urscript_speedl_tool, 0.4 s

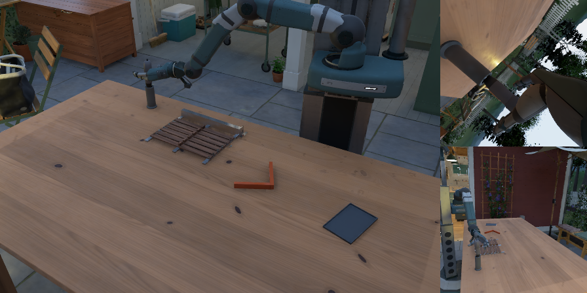R -320 705 1654, -53 12 84, -84 8 -54, 95, tips 15 -8 124, 21 101 126, 4 102 125. Base. Camera 880, -1 55 83, 100 1 0

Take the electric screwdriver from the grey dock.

speedl(in_tool([0.001, -0.011, 0.112, 0.09, 0.01, 0.01]), a=5)
rq_move(4)
set_thumb([0.000, 0.000, 0.000])
set_index([0.000, 0.000, 0.000])
set_middle([0.000, 0.000, 0.000])
set_base([0.000, 0.000, 0.000])
